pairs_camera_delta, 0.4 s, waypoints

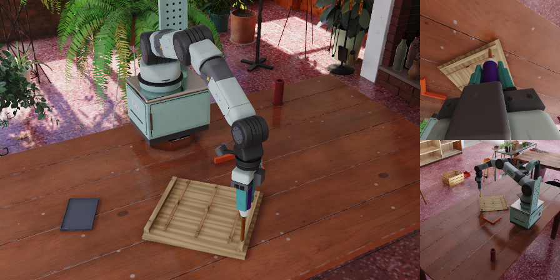R 96 169 1408, -2 85 52, -47 46 -76, 35. Camera 1068, 2 -84 -54

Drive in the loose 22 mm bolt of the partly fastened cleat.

position x=-1 y=+4 z=+3 rotation rx=+0.5 ry=-0.1 rz=+0.2 grip=-10
